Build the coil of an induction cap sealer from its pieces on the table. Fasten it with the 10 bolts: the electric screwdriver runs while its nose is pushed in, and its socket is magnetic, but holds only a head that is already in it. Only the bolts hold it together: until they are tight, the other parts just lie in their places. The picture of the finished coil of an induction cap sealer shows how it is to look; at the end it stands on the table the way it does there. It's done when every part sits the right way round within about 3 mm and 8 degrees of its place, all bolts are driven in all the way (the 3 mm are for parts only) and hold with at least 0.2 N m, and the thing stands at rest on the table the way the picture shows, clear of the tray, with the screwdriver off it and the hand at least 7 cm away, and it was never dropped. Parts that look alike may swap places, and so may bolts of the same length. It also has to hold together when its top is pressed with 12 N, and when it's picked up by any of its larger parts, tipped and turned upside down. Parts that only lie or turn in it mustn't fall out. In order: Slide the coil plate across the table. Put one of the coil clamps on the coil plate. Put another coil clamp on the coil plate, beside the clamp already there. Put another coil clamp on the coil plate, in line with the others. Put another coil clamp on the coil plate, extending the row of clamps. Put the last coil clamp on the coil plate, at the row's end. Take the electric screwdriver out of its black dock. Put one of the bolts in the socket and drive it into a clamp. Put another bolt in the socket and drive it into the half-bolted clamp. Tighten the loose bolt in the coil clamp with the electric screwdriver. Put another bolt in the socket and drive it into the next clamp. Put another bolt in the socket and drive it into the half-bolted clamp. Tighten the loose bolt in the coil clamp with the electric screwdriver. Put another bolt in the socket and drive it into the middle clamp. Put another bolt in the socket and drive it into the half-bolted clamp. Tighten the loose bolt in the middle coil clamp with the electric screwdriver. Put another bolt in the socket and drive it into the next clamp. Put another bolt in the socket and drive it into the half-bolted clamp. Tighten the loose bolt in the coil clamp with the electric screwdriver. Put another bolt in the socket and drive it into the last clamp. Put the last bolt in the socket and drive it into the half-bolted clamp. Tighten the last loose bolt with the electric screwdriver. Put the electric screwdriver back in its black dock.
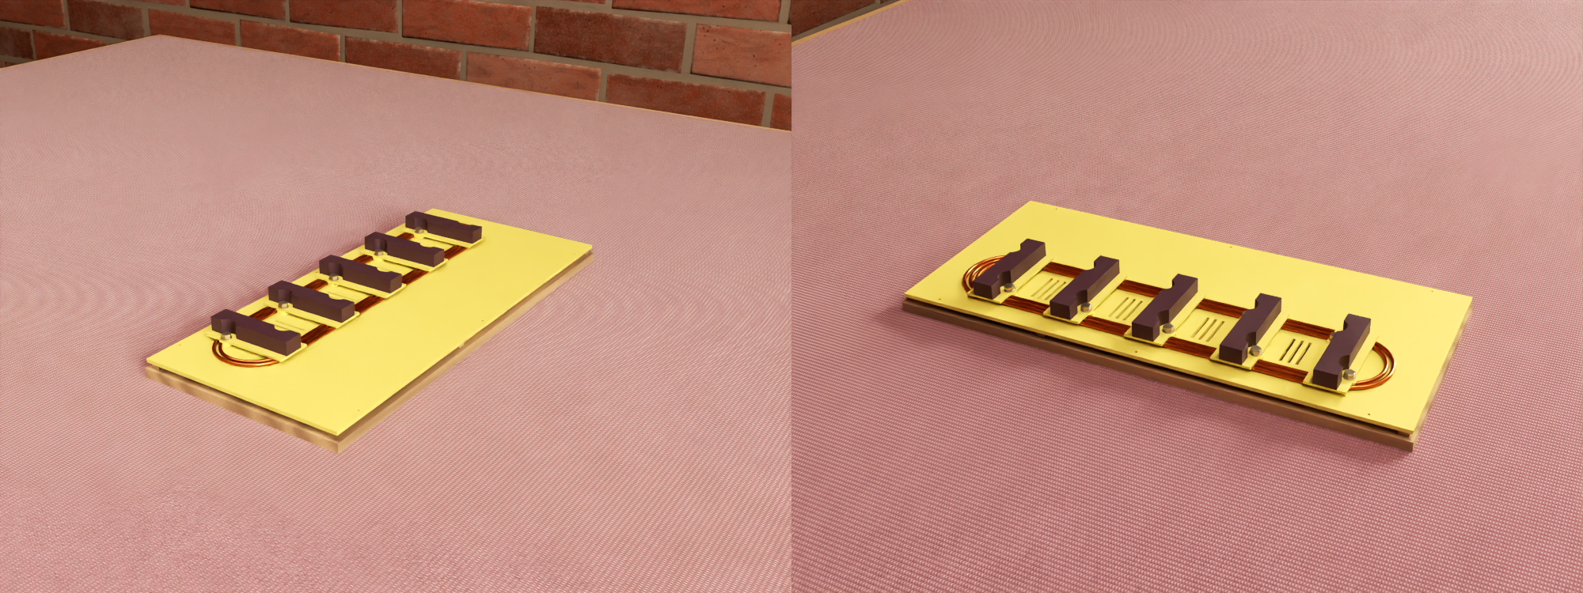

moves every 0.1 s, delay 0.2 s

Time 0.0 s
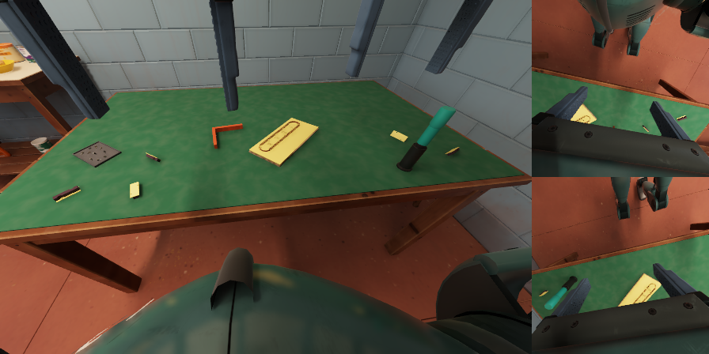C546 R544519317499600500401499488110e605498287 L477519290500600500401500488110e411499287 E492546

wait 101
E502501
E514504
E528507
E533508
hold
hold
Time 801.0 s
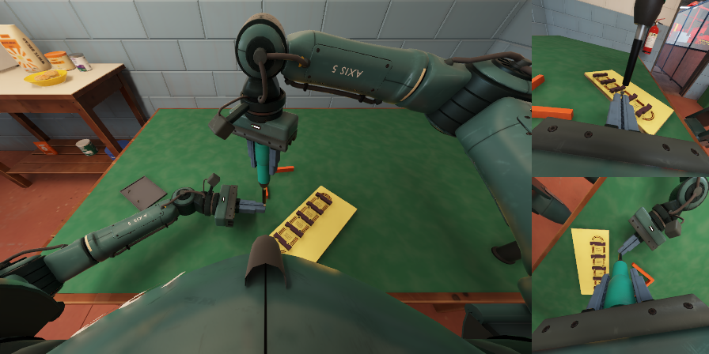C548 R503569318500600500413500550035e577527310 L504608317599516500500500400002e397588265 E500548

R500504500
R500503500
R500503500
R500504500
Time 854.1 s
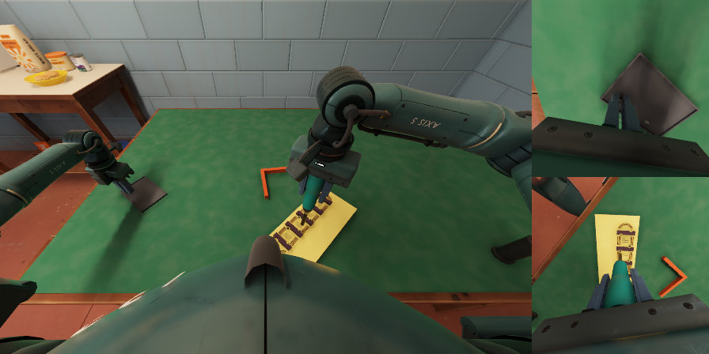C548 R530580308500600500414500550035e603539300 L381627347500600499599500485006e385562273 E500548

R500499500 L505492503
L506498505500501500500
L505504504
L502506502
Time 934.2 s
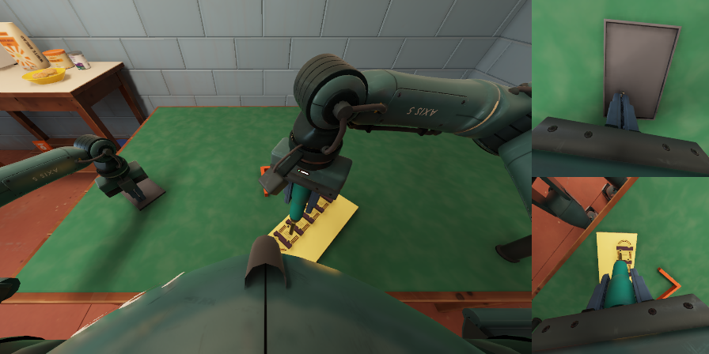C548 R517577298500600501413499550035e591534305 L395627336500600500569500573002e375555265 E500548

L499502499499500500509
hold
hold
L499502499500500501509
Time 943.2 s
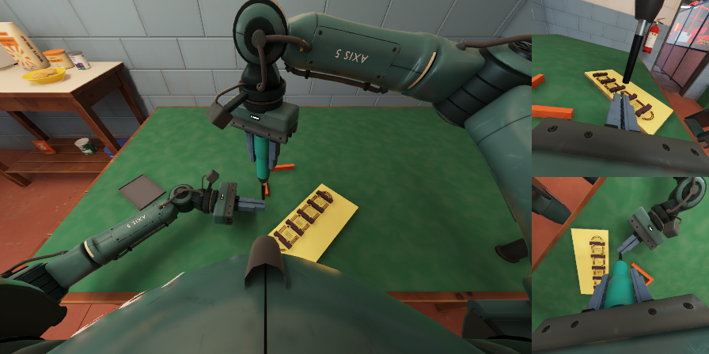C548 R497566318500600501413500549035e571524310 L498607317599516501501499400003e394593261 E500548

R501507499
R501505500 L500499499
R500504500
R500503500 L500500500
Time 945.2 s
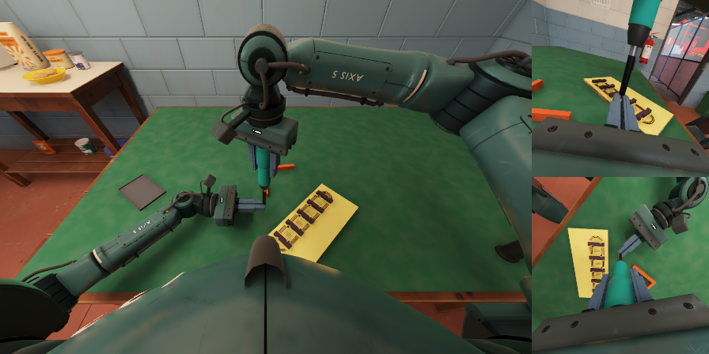C548 R498572318500600500413500549035e572528310 L498607317600504501501500400003e398597257 E500548

L500498500
hold
Re499514502 Le507508494
hold
hold
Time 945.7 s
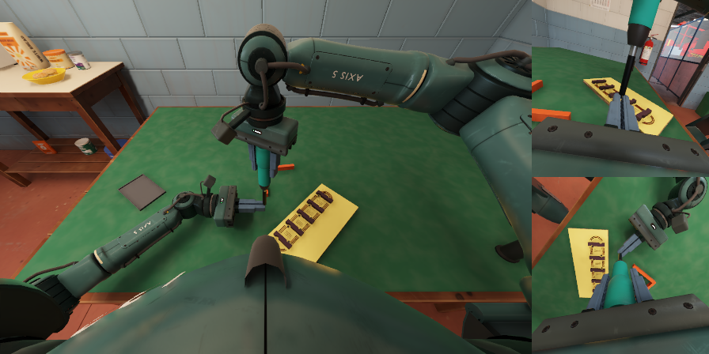C548 R498572318500600500413500549035e572528310 L498607317600503501501500400003e398598257 E500548

hold
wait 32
L500499500500500499515
L500499500500500499507
hold
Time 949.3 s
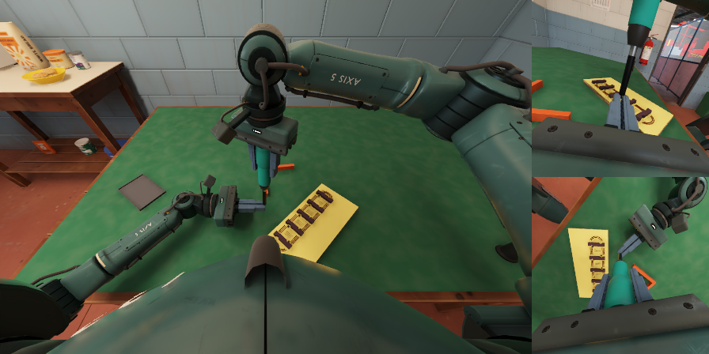C548 R500573318500600500413500549035e574532311 L500608318600503501501500400003e402600256 E500548

hold
R500497499
R500488499e500484498
R500482497500501500500
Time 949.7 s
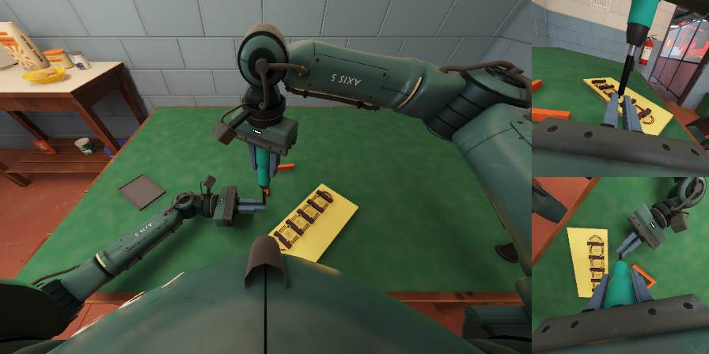C548 R500573318500600501413499549035e574532311 L500608317600503501501499400009e402601256 E500548

R502480496e502482497
R505487489 L498504499
R509497481 L495506499501501502500
R513508473 L504508498503503507500
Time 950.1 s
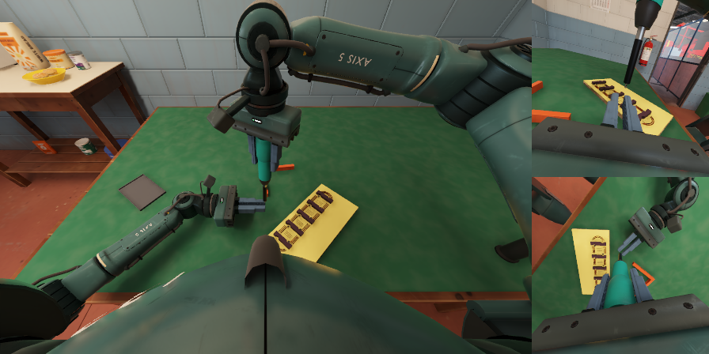C548 R499566316500600501413499550035e572525310 L498607317600502501501500400009e400600255 E500548

R515516469 L524507496505507513500
R514520471 L540506494507511518500
R510521480 L546506494507513520500
R506522489 L547505494507515519500
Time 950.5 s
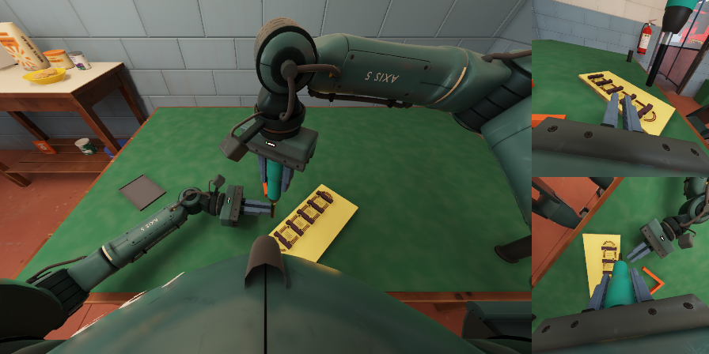C548 R504571305500600502413499549035e578526308 L505611316599516494493505400009e401598260 E500548

R503524495 L546504494506516518500
R501522499 L546504493505518518500
R500517500 L546504493504519517500
R500510500 L545503493503519515500
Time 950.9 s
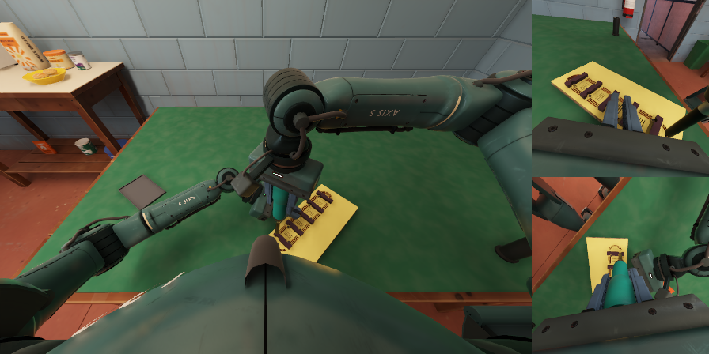C548 R507581300500600501413499549035e581531308 L525613313587543475469509405009e413592281 E500548

L542503493502519513500
L532506494501515510500
L520511496501509506500
L510514499500505503500
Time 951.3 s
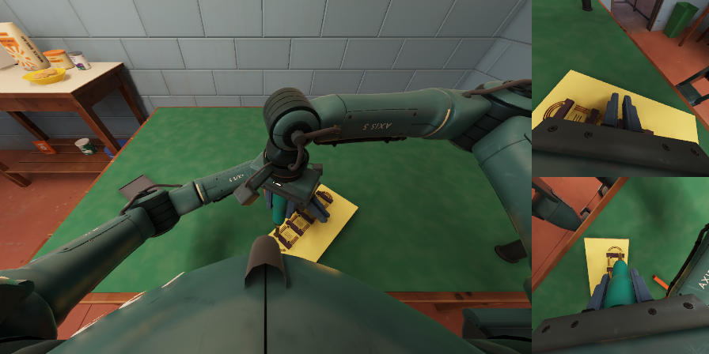C548 R507585300500600501413499550035e581534308 L543614311565561455442502419009e440583297 E500548

L504514500
L501510500
hold
hold
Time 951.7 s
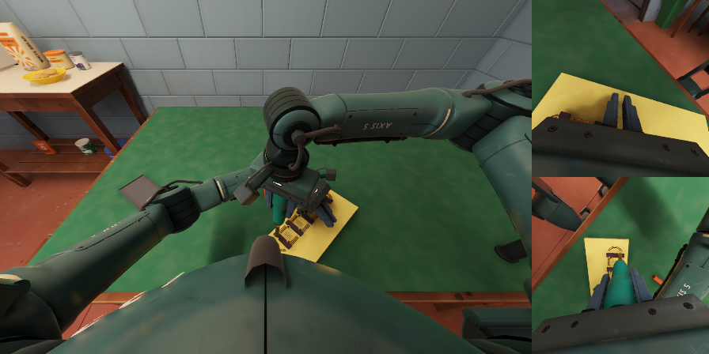C548 R506585300500600501413499549035e581534308 L547620310559563450436499423009e451581298 E500548

hold
hold
L500500500
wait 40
R500500500 L500501500
R500502500 L500502500
R499503500 L500502500
R499504500 L500502500
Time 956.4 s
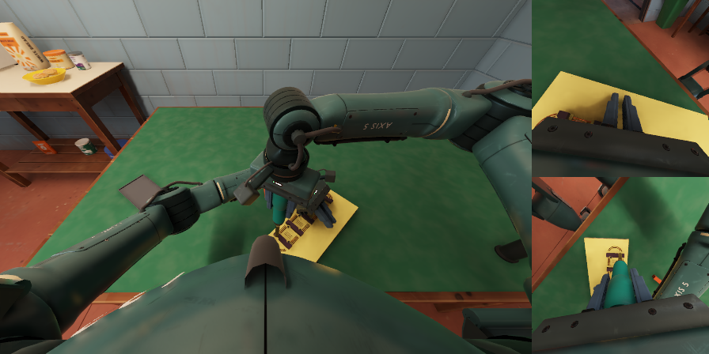C548 R506585300500600501413499549035e581534308 L547621310560563451437500423009e451581298 E500548

R500505500
R500505500 L500501500
R500504500 L500501500
R500503500
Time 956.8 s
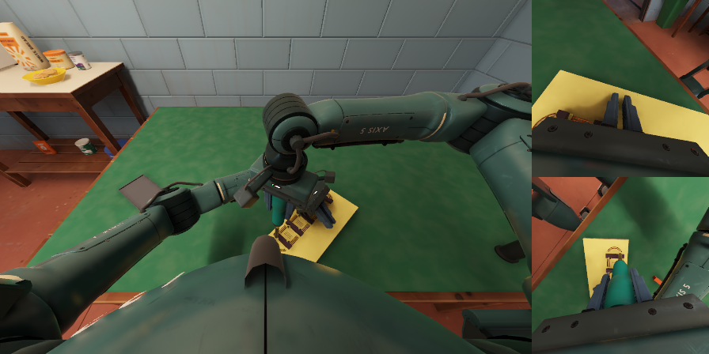C548 R506587300500600501413499549035e581535308 L547622310560563451437500423009e451581297 E500548

R500502499 L500501500
R500502499
R500502500 L500501500
R500501500
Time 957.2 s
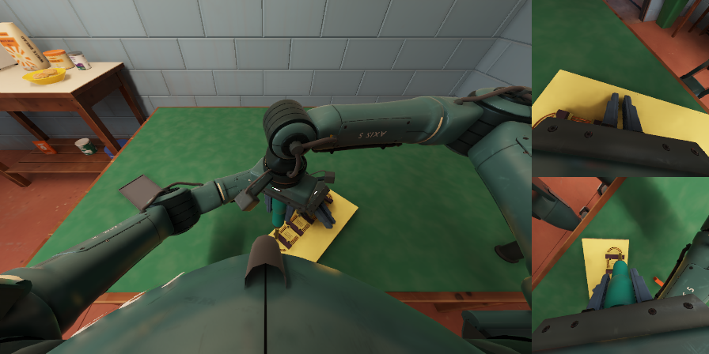C548 R506589300500600501413499549035e581537308 L547622310560563451437500423009e451582297 E500548

R500501500 L500501499
R500502500
L500501500
L500502501
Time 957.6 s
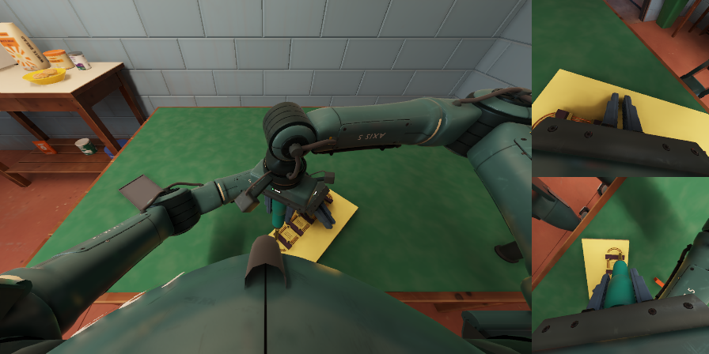C548 R506590300500600501413499549035e581537308 L547622310560563451437500423009e451582297 E500548

R500501500
hold
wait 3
Re499515500 Le498497503
hold
